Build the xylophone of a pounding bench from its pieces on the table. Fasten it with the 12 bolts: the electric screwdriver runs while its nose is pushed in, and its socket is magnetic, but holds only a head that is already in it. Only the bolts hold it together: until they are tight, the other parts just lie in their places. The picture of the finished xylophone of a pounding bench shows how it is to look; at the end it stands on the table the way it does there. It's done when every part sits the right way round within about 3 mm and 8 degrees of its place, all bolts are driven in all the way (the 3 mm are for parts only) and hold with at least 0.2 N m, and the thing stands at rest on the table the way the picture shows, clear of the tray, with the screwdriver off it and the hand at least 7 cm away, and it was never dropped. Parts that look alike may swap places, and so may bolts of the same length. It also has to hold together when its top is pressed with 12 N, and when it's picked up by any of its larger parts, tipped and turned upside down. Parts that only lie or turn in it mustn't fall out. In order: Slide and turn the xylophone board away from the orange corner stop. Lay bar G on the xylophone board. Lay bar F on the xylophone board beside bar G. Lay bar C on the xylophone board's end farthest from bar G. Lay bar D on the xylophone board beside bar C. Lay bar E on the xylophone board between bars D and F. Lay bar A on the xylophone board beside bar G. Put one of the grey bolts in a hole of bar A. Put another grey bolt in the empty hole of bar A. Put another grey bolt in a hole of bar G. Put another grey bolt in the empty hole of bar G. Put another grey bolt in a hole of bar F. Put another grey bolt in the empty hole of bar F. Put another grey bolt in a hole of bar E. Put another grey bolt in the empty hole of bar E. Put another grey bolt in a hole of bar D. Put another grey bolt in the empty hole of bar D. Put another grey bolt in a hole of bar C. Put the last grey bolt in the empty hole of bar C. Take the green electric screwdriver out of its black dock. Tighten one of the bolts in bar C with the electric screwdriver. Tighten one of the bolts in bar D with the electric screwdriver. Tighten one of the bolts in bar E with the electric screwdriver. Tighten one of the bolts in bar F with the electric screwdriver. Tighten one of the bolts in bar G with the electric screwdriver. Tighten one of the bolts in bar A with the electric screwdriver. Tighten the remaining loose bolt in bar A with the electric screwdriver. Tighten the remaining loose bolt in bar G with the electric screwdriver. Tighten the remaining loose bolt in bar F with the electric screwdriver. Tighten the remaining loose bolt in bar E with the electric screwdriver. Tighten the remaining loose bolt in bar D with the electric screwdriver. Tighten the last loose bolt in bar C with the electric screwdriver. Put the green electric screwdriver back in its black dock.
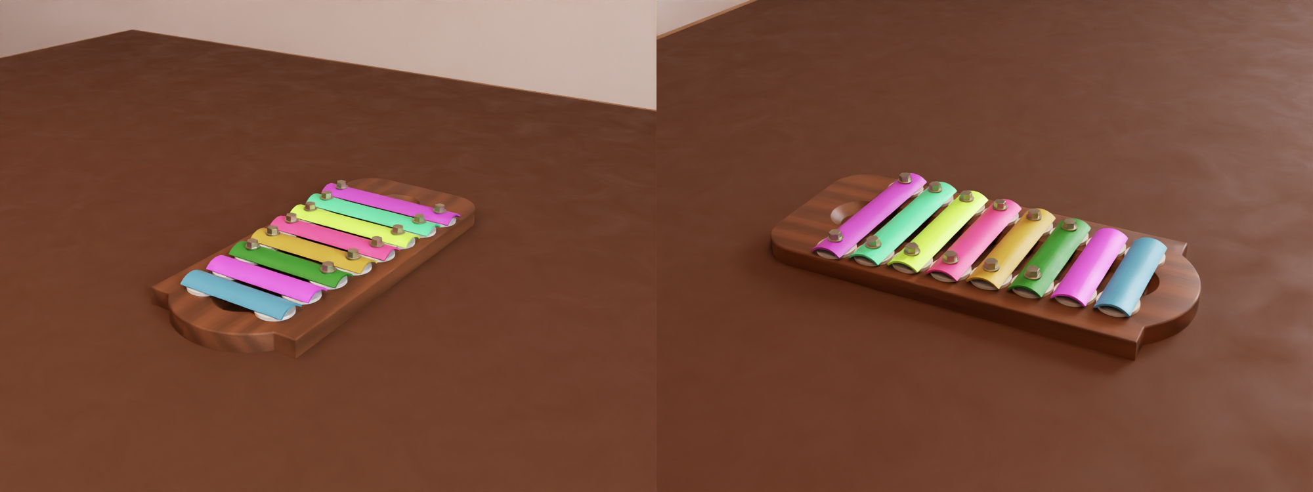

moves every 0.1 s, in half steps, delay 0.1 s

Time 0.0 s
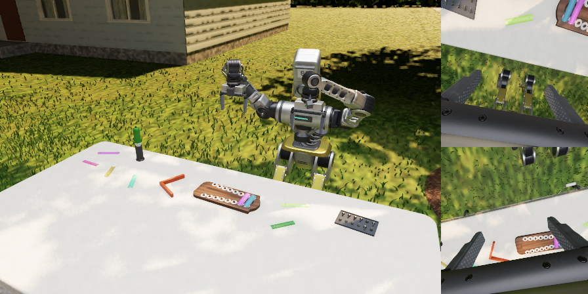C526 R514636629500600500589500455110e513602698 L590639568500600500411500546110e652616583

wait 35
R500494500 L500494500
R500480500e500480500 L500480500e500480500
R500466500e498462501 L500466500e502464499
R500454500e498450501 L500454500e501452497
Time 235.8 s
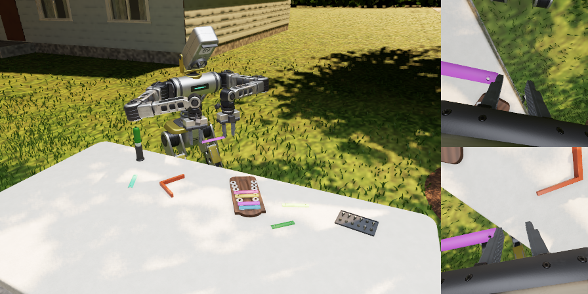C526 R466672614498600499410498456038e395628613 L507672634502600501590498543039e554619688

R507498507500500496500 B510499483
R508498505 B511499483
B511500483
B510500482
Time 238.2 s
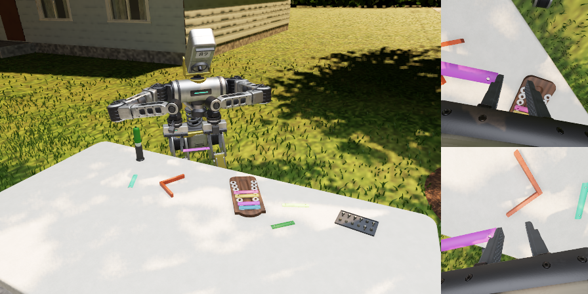C526 R445672593498600499402498482038e377628611 L491672602502600500599498517039e551619640

R514498502 L492498500 B504500493
R514498502 L492498500501500504500 B504500494
R514498502 L491498502 B503500495
R514498502 L491498502 B503500496
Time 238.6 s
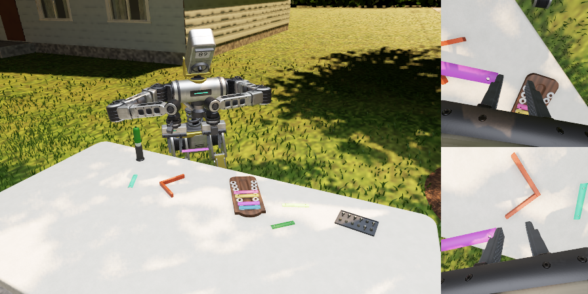C526 R444672592498600499401498484038e376628611 L490672599502600500599498515039e550619637

R514498502499496496500 L491498502498500506500 B502500496
R514498502
R514498502 L492498500499498504500
R516498502502498494500 L494498500
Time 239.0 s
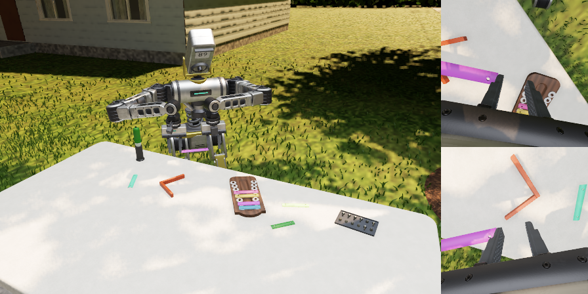C526 R444672591497600499401497484038e377628611 L490672599502600500599498516039e551619636

hold
R514498502
L489498501
hold
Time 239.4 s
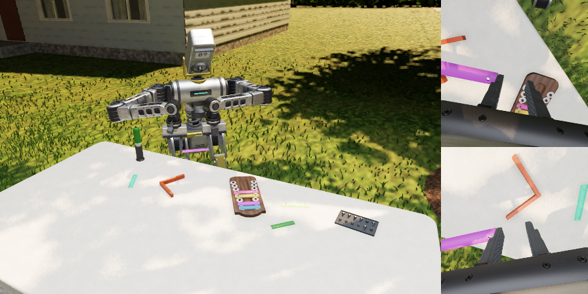C526 R444672591498600499401498484038e377628611 L490672599502600500599498516039e551619636

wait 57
R514500502 L490500497
R518502501 L497502497
R534510499 L512510493
R555520494499500496500 L533520486499504504500
